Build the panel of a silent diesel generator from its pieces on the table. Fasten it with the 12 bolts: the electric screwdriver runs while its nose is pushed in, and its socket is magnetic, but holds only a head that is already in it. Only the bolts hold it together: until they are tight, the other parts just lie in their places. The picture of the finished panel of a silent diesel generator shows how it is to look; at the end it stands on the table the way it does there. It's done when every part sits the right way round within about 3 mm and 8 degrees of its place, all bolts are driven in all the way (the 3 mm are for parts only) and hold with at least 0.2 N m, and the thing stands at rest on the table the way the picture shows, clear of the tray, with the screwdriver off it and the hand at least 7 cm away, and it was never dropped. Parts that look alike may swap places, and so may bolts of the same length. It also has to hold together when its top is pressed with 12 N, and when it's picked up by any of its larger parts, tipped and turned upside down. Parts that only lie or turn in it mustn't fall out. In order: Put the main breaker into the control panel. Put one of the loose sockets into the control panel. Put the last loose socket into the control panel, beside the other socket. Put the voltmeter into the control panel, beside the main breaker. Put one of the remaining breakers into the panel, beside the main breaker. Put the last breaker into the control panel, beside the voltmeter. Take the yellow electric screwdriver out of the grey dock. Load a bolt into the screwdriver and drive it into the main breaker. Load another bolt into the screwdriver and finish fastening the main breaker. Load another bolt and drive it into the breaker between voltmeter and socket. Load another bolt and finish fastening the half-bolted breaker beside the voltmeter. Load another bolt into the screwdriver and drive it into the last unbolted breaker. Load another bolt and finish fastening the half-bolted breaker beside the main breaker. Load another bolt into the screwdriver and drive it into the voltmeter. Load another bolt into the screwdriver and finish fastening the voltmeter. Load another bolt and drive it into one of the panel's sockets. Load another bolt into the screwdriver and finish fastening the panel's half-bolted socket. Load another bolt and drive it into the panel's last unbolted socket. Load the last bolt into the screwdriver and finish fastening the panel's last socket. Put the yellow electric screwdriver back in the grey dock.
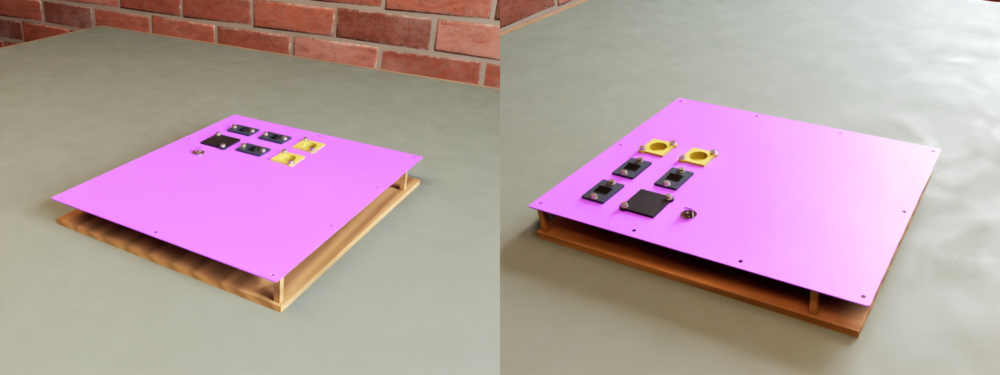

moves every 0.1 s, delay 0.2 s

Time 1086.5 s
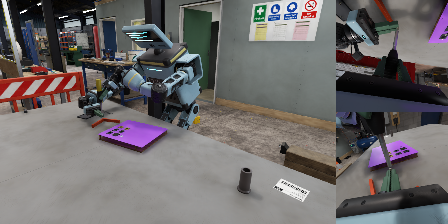C519 R394613566576524440438501422002e390590665 L392583564440569460556500417030e488571551

L500504500
L500504500
L500499500
hold
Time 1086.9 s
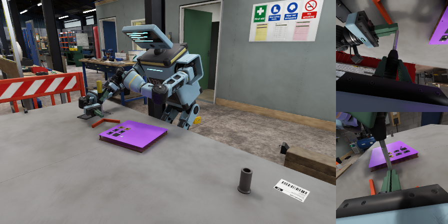C519 R394613566576525440438501422002e390590665 L392585564440569460556500417030e489572551

hold
hold
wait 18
L501500501500503500500
L501500501500507500500
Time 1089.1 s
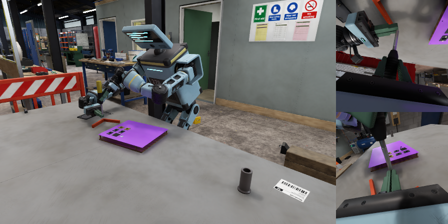C519 R394613566576525440438501422002e390590665 L392585564440569460556500417030e489572551

L500499501500511500500
L499499501501514500500
L499500501501516500500
L500500501500518500500
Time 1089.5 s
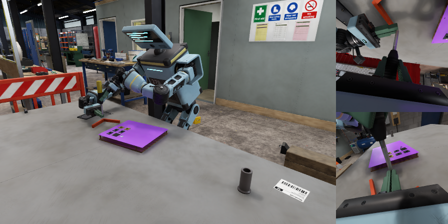C519 R394613566576525440438501422002e390590665 L392585565437569464550500413030e491573549

L500500501500518500500
L500499501500518500500
L500500502500518500500
L500500502500518500500
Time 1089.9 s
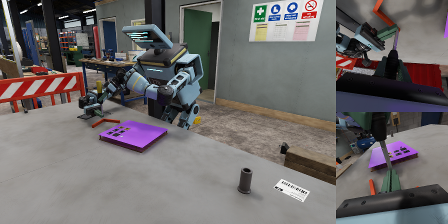C519 R394613566576524440438501422002e390590665 L392585565430570484523500403030e497573545

L501499502500518500500
L501499502500518500500
L501500501500518500500
L500500501500518500500
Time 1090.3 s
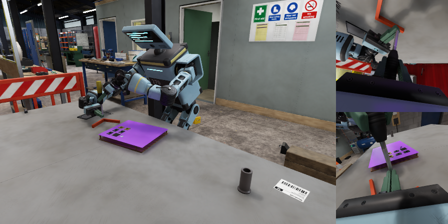C519 R394613566576524440438501422001e390590665 L392586566428570504495500400030e501572542

L501500501500517500500
L501500502500517500500
L501500502500518500500
L501500501500519500500
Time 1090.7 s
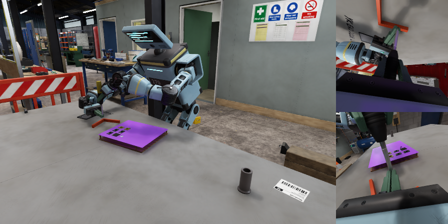C519 R394613566576524440438501422001e390590665 L392586566432569523468500405030e502572542

L501500501500518500500
L501500501500512500500
L500500500500498500500
L500499499500487500500
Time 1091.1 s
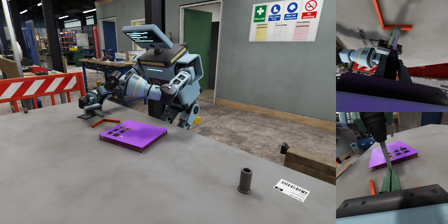C519 R394613566576525440438501422002e390590665 L392586567441569542443500418030e499571543

L500500499500487500500
L500500500500491500500
hold
hold
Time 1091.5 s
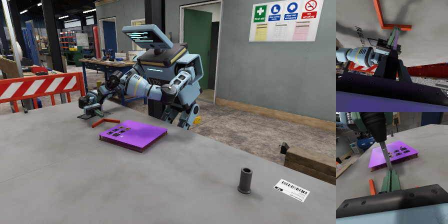C519 R394613566576525440438501422002e390590665 L392586567437569535451500413030e501571542

hold
hold
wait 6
R500499500500500500514
R500500500500500500508
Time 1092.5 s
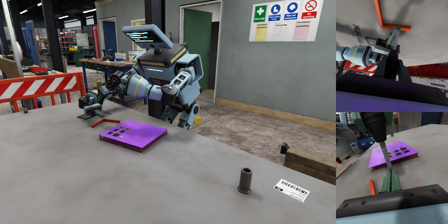C519 R394613566576525440438501422002e390590665 L392586567435569533455500411030e501571542

hold
hold
hold
hold
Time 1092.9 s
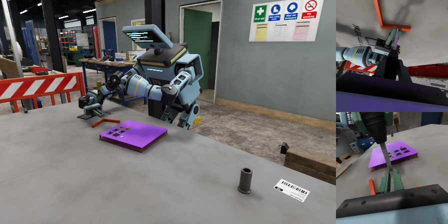C519 R394613566576525440438501422009e390590665 L392586567436569533455500411030e501572542

hold
hold
hold
hold
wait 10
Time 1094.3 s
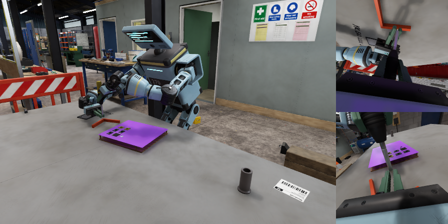C519 R394613566576525440438501422009e390590665 L392586567435569533455500411030e501572542

hold
hold
hold
hold
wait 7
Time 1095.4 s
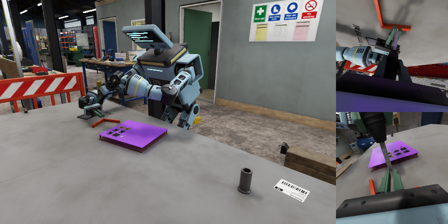C519 R394613566576525440438501422009e390590665 L392586567435569533455500411030e501572542

hold
hold
hold
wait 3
R497498502 L500498500
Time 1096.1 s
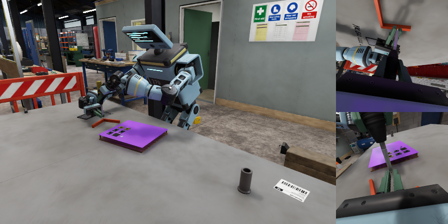C519 R394613566576525440438501422009e390590665 L392586567435569533455500411030e501572542

R494497505 L501496499
R489496509 L504495497500498500500
R485496513501500500500 L509495493500496500500
R482496516506501499500 L517497486500494500500
R484496516512502498500 L524500479500492500500
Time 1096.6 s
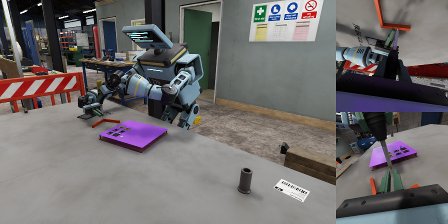C519 R391612568576525440438501422009e389590667 L393585566435569532456500410030e502571542

R486498515519504497500 L532503474500490500500
R489501514525505496500 L536504472500488500500
R491504514529507495500 L538505471501488500500
R492504513531509496500 L538505471501488500500
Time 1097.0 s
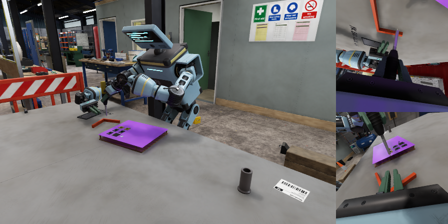C519 R384611575575533442435516425009e384586671 L403585557432569523467500406030e513572537

R491505513532512497500 L538506470500487500500e545498494
R492504512531514497500 L538506471500487500500
R491504513530516498500 L534507474500489500500
R491503513529518499500 L528508479500491500500
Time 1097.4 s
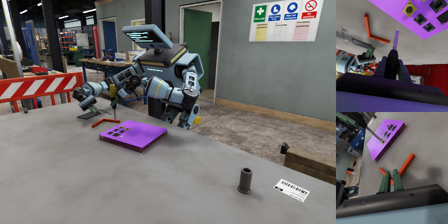C519 R380613581570553452429550451009e380580674 L420588544428569510486500401030e533573534

R490502514528520500500 L520508484500493500500
R491502514527521500500 L512507489500496500500
R491503514526522501500 L506506495
R491503513525524502500 L502504498
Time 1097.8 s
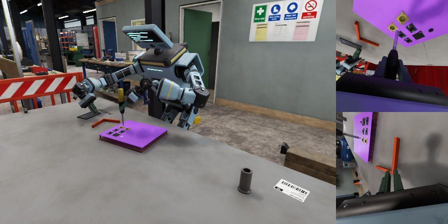C519 R376614586559571462423563498009e376574677 L432591535427569500501501400030e547573534

R490502513523525503500
R490502513521526503500
R490501513520528504500
R490501513519528505500
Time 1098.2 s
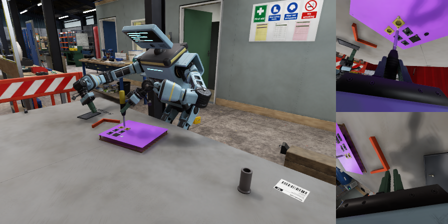C519 R372615592545585473429553548009e373568679 L434593533428569499502501400030e549573534

R491501512517529506500
R491502512516530506500
R491502513514531506500
R491501512512531507500
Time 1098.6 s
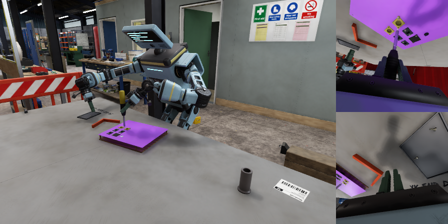C519 R368616598529594483456529585009e371564682 L434593533428569499502501400030e549573534

R491501512511531508500
R491502512510531508500
R492504511508527507500
R493507509506522506500
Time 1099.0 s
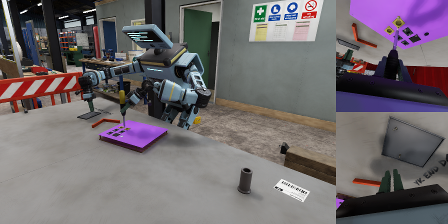C519 R364616603512599492499508600009e370561683 L434593533428569499502501400030e549573534

R496510506504516505500
R498512504502509503500
R499511502501504501500
R500508501
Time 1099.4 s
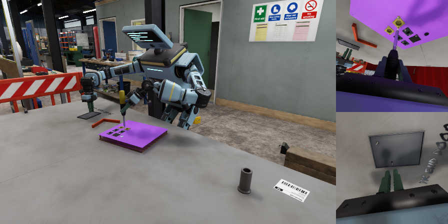C519 R361619607501600499533501594009e370561684 L434593533428569499502501400030e549573534

hold
hold
R500500500
hold
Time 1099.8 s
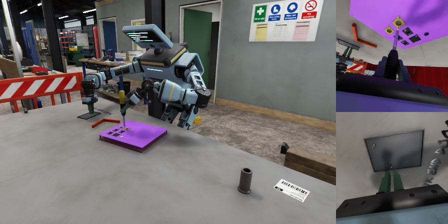C519 R361623607500600500536500593009e371563684 L434593533428569499502501400030e549573534

hold
hold
hold
hold
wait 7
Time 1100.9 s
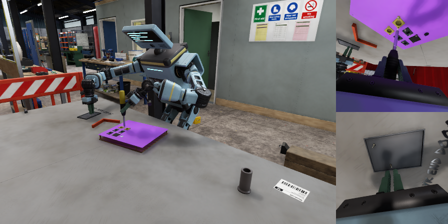C519 R361623607500600500536500593009e371563684 L434593533428569499502501400030e549573534

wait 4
R499501501
R497503501
R494505503
R493506503
R493507504
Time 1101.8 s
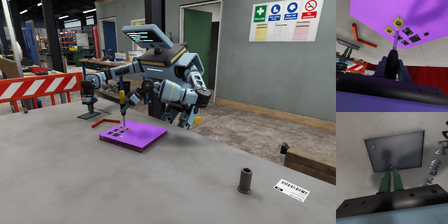C519 R360623608500600500536500593009e371563684 L434593533428569499502501400030e549573534

R494507503
R496507502
R498506501500499500500
R499505500
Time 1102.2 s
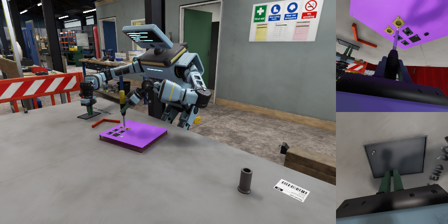C519 R357627609500600500536500593009e371564685 L434593533428569499502501400030e549573534

hold
R500502500
R500501500500500500497
R500501500
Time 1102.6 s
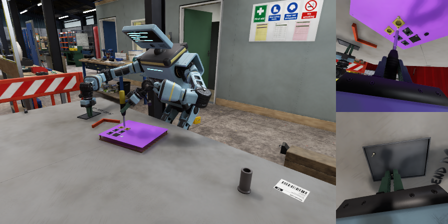C519 R357629609500600500535500594009e371565685 L434593533428569499502501400030e549573534

hold
hold
hold
hold
hold
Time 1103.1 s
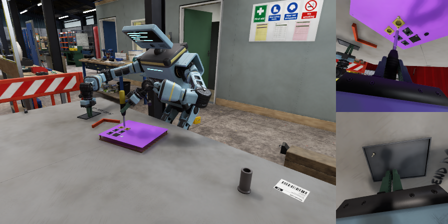C519 R356629609500600500535500594006e371565684 L434593533428569499502501400030e549573534

hold
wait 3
R500497500
R499495500
R496493502
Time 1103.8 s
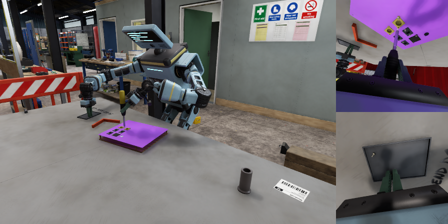C519 R356629609500600500535500594006e371565684 L434593533428569499502501400030e549573534

R494494504
R493499505
R494504504
R496506502
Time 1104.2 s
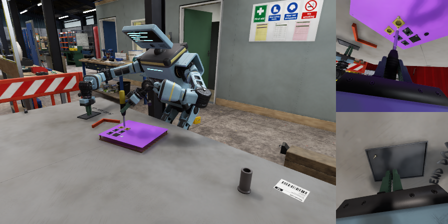C519 R355627610500600500535500594006e371564685 L434593533428569499502501400030e549573534

R498505501
R500503500
R501501500500500500504
hold
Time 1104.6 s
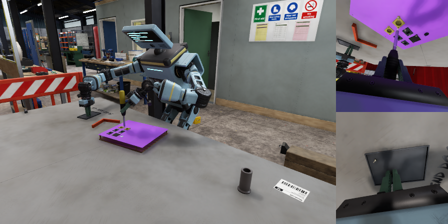C519 R353629611500600500535500594006e371565686 L434593533428569499502501400030e549573534

hold
hold
hold
hold
hold
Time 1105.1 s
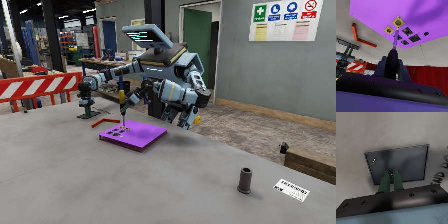C519 R353629611500600500535500594010e371565686 L434593533428569499502501400030e549573534

hold
hold
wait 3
R500499500
R500497500
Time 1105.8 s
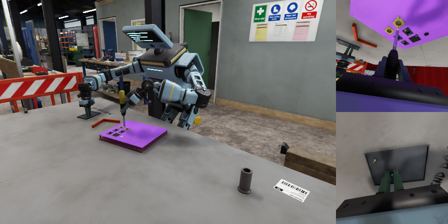C519 R353629611500600500535500594010e371565686 L434593533428569499502501400030e549573534

R500494500
R503492500
R506490499500500500503
R508490497
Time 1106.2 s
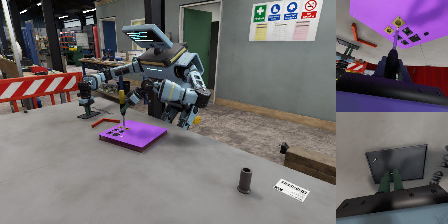C519 R353627611500600500535500594010e371564686 L434593533428569499502501400030e549573534

R509491496500500500495
R508494496
R505497497
hold
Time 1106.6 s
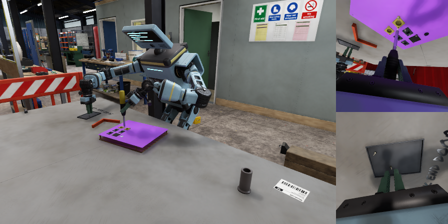C519 R357623610500600500535500594007e370563686 L434593533428569499502501400030e549573534

R501500500
hold
hold
hold
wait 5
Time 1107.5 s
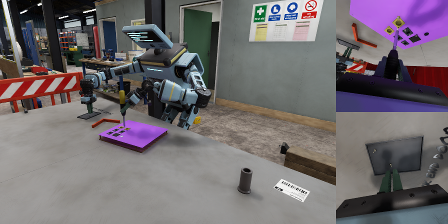C519 R358623609500600500535500594007e370563685 L434593533428569499502501400030e549573534

hold
hold
hold
hold
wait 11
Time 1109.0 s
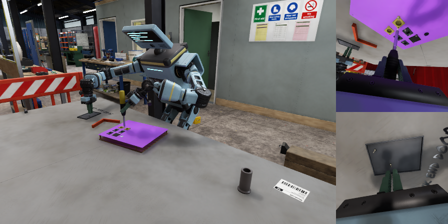C519 R358623609500600500535500594007e370563685 L434593533428569499502501400030e549573534

hold
hold
hold
hold
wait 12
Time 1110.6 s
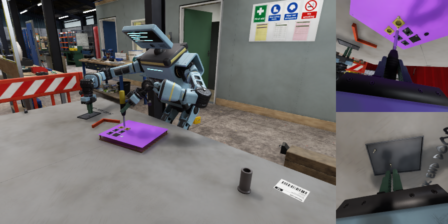C519 R358623609500600500535500594007e370563685 L434593533428569499502501400030e549573534

hold
hold
hold
hold
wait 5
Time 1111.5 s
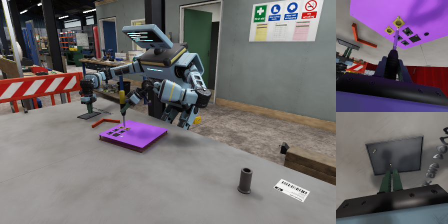C519 R358623609500600500535500594007e370563685 L434593533428569499502501400030e549573534

hold
hold
hold
hold
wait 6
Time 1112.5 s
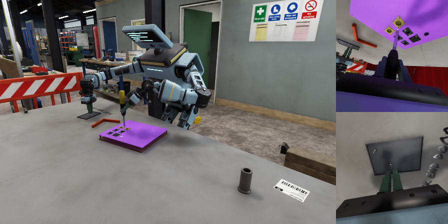C519 R358623609500600500535500594007e370563685 L434593533428569499502501400030e549573534

hold
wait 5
L500501500
L500502500
L500502500
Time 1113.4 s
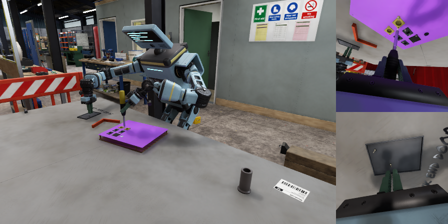C519 R358623609500600500535500594007e370563685 L434593533428569499502501400030e549573534

L500502499
L500503499
L500504500
L501503500
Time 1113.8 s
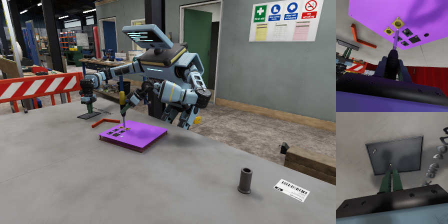C519 R358623609500600500535500594007e370563685 L434595533428569499502501400030e549574534

L501503500
L501503500
L501503500
L500499500
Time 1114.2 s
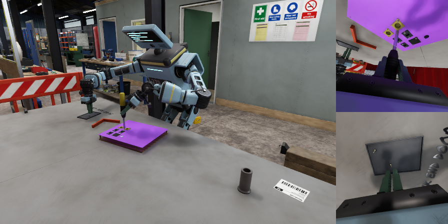C519 R358623609500600500535500594007e370563685 L434596533427569499502501400030e549575535

hold
hold
hold
hold
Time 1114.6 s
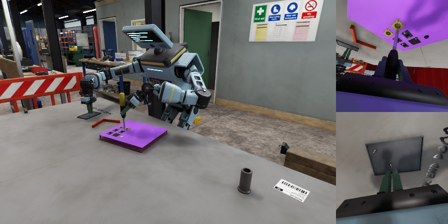C519 R358623609500600500535500594007e370563685 L434597533428569499502501400030e549575535

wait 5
L501500500
R500501500 L501501500
R499503500 L501503500
R498505501 L500504500500499499500
R498507501 L500505500
R498508501 L501506501
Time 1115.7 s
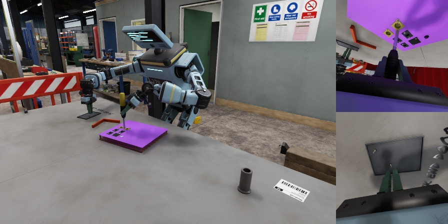C519 R358623609500600500535500594007e370563685 L434597533427569499502500400030e549575535

R499508500500501500500
R499507500 L501505500
R499506500
R500505500 L500505500
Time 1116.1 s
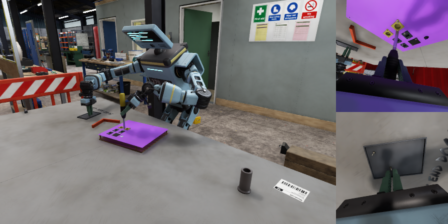C519 R357626610500600500536500593007e371564685 L434597533427568498503500400030e549575535

R500504499 L500506500
hold
R500501500
R500501500
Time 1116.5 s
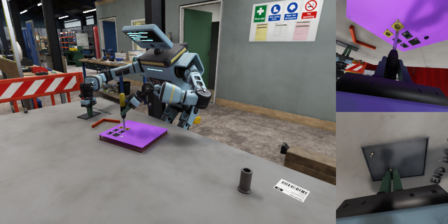C519 R357629610500600500536500593007e371565685 L434597533427569498503500400030e549575535

hold
R499500499500500500493
hold
R500500500
